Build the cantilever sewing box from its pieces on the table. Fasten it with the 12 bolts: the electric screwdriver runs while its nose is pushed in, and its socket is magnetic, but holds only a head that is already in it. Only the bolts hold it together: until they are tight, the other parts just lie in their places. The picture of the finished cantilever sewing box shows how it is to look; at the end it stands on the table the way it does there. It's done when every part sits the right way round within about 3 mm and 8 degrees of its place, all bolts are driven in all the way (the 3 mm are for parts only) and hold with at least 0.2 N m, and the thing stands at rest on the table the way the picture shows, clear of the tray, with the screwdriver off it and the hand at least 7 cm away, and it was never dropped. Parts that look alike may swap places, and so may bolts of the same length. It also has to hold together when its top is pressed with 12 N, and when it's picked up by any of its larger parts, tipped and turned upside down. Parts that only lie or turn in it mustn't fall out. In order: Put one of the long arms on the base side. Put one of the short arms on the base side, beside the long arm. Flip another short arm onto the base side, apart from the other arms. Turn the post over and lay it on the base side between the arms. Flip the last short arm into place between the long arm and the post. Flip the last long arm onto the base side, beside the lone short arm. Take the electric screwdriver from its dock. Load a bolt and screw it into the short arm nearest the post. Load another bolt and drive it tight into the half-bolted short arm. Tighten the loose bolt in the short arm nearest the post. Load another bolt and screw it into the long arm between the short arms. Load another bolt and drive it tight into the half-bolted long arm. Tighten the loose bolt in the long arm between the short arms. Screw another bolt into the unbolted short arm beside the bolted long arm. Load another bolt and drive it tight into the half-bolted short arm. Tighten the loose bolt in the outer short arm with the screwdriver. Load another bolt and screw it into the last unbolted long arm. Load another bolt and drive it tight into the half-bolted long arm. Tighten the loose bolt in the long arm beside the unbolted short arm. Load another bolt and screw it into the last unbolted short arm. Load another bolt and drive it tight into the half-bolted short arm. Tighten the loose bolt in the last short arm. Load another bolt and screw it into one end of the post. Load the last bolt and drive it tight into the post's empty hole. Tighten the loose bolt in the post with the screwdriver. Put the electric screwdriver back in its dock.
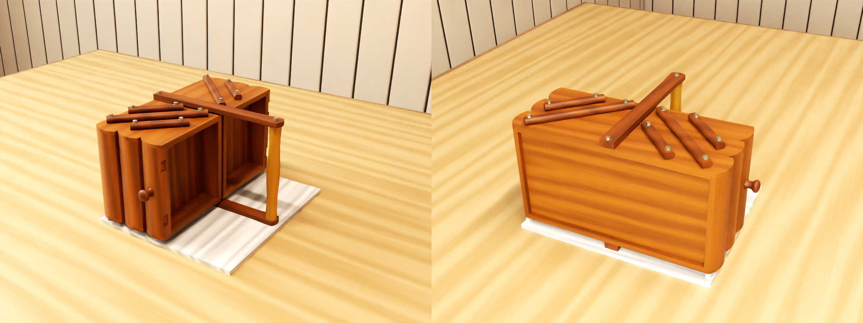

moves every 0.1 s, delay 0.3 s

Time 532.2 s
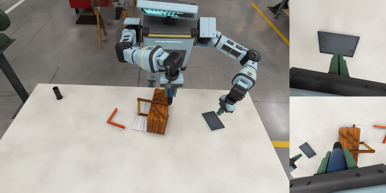C546 R531684435506600499400506505034e467646480 L616746453471596501512505401002e671683518

R527509525500500482500 L486482516498506514500
R527510524500500482500 L487484514498505512500
R529511524500500481500 L489486511498503508500
R530513525499500481500 L490489508499502504500
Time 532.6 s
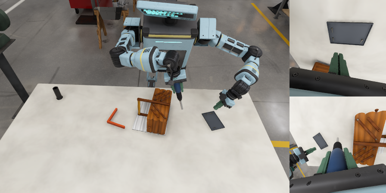C546 R544688447531595497405531505034e459654480 L610739460450587502500502400002e675680526

R529512525499500483500e494526504 L492492504
R528511523500499485500
R525511519500499488500 L499499500
R521513514500500492500
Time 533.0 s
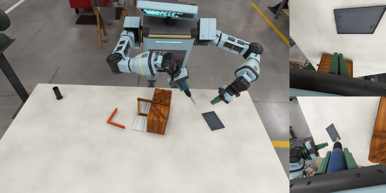C546 R557693457555583496417555505034e455666481 L605733465440580503495500400002e677677530

R518510510499500495500
R514509506
R509507503500500499500
R504503501
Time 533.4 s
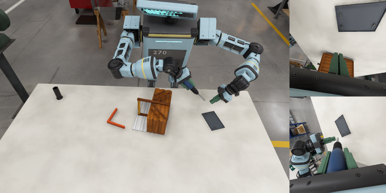C546 R568698465569572496428569504034e456675482 L604732465440580503495500400002e677677529

hold
hold
hold
hold
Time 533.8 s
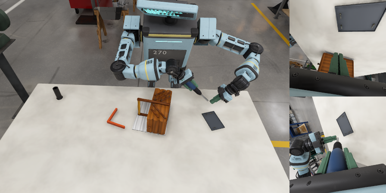C546 R572702467570571496429571504034e459678482 L604732465440580503495500400002e677677529

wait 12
L498500500
L496501500
L495501500
L494500500
L495498500
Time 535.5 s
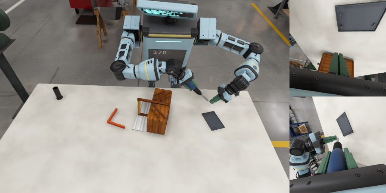C546 R572701467570571496429571504034e459678482 L604732465440580503495500400002e677677529

L496498500
L497498500
L497497501
L497497501
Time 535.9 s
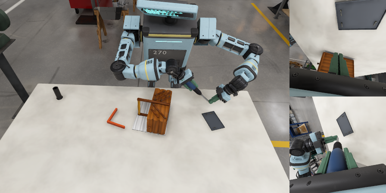C546 R572701467570571496429571504034e459678482 L602732465440580503495500400002e676678528

L497497500
L496496500
L495495500500500501500
L494494500
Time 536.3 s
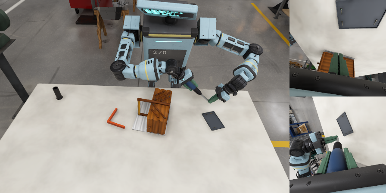C546 R572701467571571496429571504034e458678482 L601731465440580503495500400002e676678528

L494494500
hold
hold
L499499500
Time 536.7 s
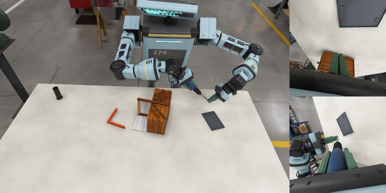C546 R571701467570571496429570503034e458678482 L599730465441581503495500400002e676678527

L502501500
L503502500
hold
hold
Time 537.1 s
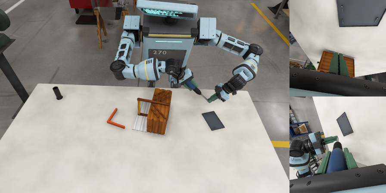C546 R571701467570571496429571503034e458678482 L599730465441580503495500400002e676678527

hold
hold
hold
hold
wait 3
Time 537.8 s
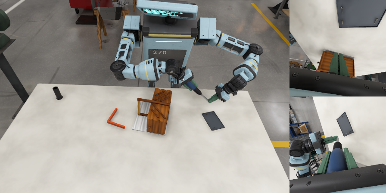C546 R572701467571571496430571504034e458678482 L600730465440580503495500400001e676678528

L499500500500500500515
L499500500500500500510
hold
hold
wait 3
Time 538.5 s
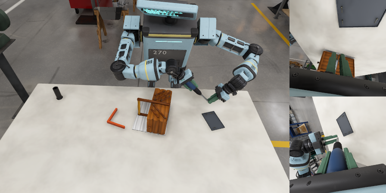C546 R572702467570571496429570504034e459678482 L600730465440580503495500400011e676678528

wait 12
L502499500
L505497500
R495495500 L509498497498502500500
R489489500 L512502493495506499500
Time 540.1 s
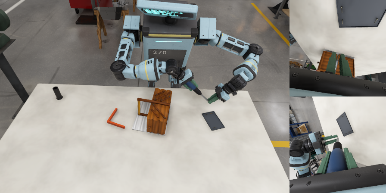C546 R572701467570571496429571504034e459678482 L600730465440580503495500400011e676678528

R480482497500500503500 L512506490491513497500
R471478493500500507500e485476499 L508508488486521494500
R465475486501500511500 L504509487482526493500e494505487
R462474481501500514500 L502509488482527493500
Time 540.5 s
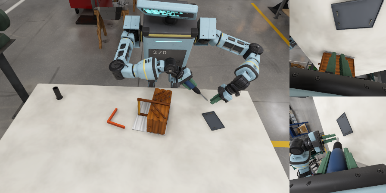C546 R569699467570571496429570504034e457677482 L604730463441581503488495401011e676678528

R461474477501500516500 L502508489483528494500
R461477475501500518500 L501508491484528494500
R462479473500500518500 L501507491485528493500
R464481473500500519500 L502507491485529493500
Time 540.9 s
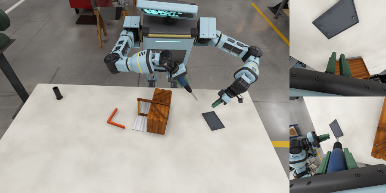C546 R554688461556583497417556504034e451665482 L606734458450587502451474417011e674680523

R463481471501500519500 L502507491486529493500
R462482469501500519500 L502508492487530493500
R463484469500501517500 L501507492488530493500
R466488472500501514500e511480502 L501506492489530493500
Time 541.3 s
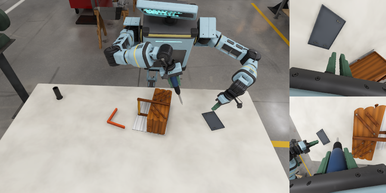C546 R537680449531595499405531504034e453652482 L607737454460591502419465453011e671683519

R470494476500500511500 L501506492490530493500
R475500480500500509500 L501507492490531493500
R482507485500500506500 L501507492491531493500e493500489
R489511490500500504500 L501506492492531493500
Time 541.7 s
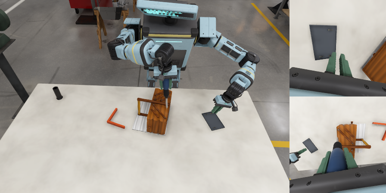C546 R522674437509600500401509505034e458643482 L607740451470595501405470499011e667685514

R494513495 L501507492493532493500
R497512498500500501500 L502507491494532493500
R498508500 L501507491495532493500
L501508491496532493500
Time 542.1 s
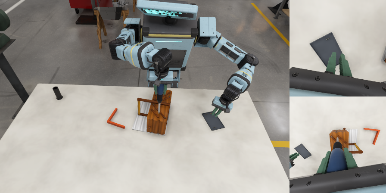C546 R515678431501600500400501505034e460642482 L608743447481598500413483546011e664686510

L500510491496532493500
R501499500 L501511490497532493500
L501513490498527493500e490500488
L500516492499519495500
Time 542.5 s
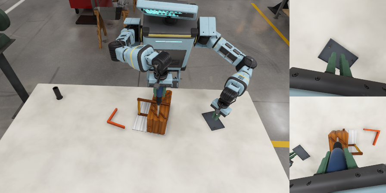C546 R515681431500600500400500505034e459644482 L608747443491600500444495583011e660687505

L500513495500510497500
L500506498500504499500
hold
hold
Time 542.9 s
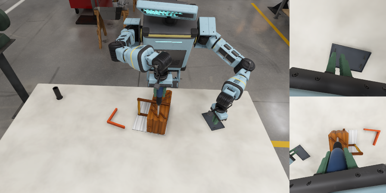C546 R515681431500600500400500505034e459644482 L608753439500600500476500597011e656688500

hold
hold
hold
hold
hold
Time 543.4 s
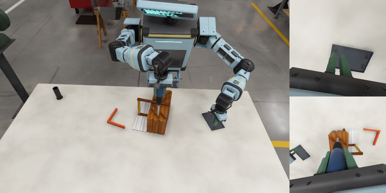C546 R515681431500600500400500505034e459644482 L608754439500600500478500597011e655688499

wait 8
R500501501
R500503502
R500503503
R500502502
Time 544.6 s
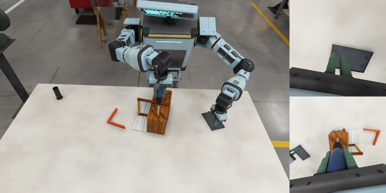C546 R515681431500600500400500505034e459644482 L608754439500600500477500597011e655688500

R500501501
R500501500
R500501500
hold
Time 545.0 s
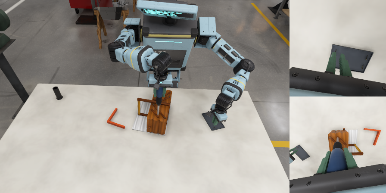C546 R515683432500600500400500505034e458645482 L608754439500600500477500597011e655688500

R500500501
R500500501
R500501500
hold
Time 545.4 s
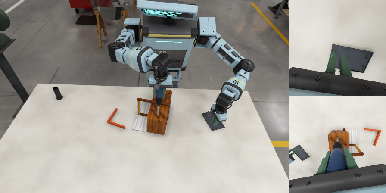C546 R515683432500600500400500505034e458646482 L608754439500600500477500597011e655688500

R500500500
R500501501
R500501501
R501501501
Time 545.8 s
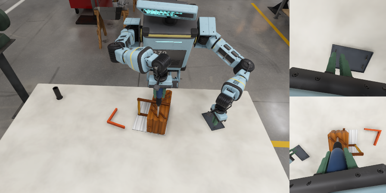C546 R515684432500600500400500505034e458646482 L608754439500600500477500597011e655688500

R501501500
R501502500
R500501500
hold
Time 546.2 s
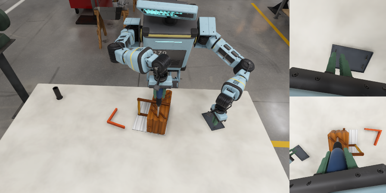C546 R515685432500600500400500505034e458647481 L608754439500600500477500597011e655688500

R500500500
hold
R500500501
hold
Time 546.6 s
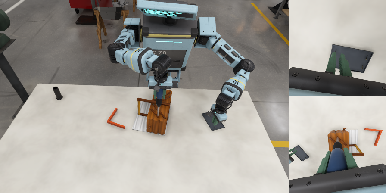C546 R515686432500600500400500505034e458647481 L608754439500600500477500597011e655688500

hold
hold
hold
hold
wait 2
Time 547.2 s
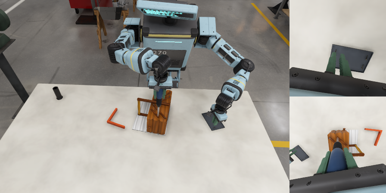C546 R515686432500600500400500505034e458647481 L608754439500600500477500597011e655688500

hold
hold
R500500499
hold
R501500498
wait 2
R500499501
R500499503
